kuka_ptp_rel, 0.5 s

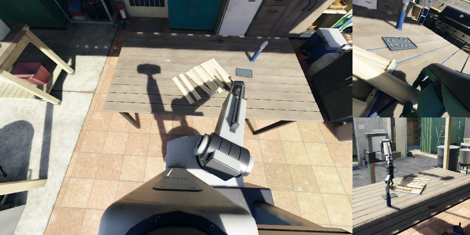R joints 26 67 89 -21 -33 58, 623 -301 17, 22 14 -97, 42 -91 -3, 13, tips 17 24 104, 17 71 105, 7 33 70, -8 28 64, -17 31 57. Torso joints 690. Base. Camera 10 172 884, 36 1 -93, 3 -100 0

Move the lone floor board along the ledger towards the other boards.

PTP_REL {A1 3.19, A2 0.92, A3 22.7, A4 10.17, A5 1.37, A6 -16.20}
GRIP(0.0)
